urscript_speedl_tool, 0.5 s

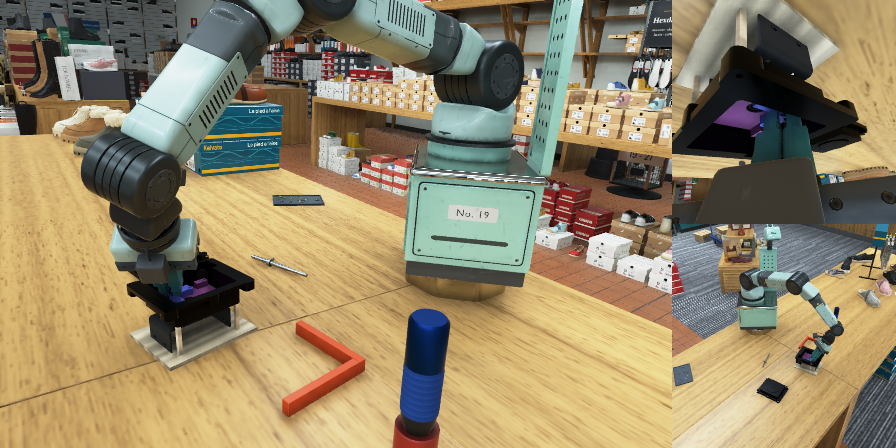R -223 303 601, -7 83 55, -99 0 -13, 6. Camera 389, 1 32 95, 100 -4 0

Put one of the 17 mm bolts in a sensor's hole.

speedl(in_tool([-0.002, -0.002, -0.008, 0.00, 0.00, 0.00]), a=5)
rq_move(198)
